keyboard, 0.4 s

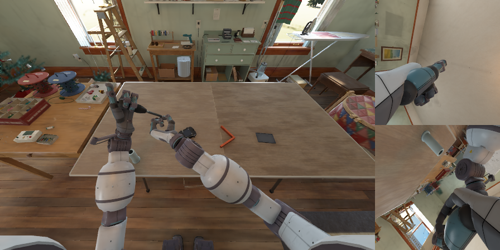R -124 438 425, -12 -12 98, -96 27 -8, 0, tips 25 51 133, 28 66 134, 9 55 83. L -185 272 332, 64 -71 -29, 4 41 -91, 0, tips 87 -116 98, 31 -57 101, 7 -52 93. Base. Head 0 50. Camera 1491, 0 77 64, 100 0 0

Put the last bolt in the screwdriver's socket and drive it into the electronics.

R> a1 s2 l1 thumb 0 2 -1 index 1 -2 0 middle 0 0 -3
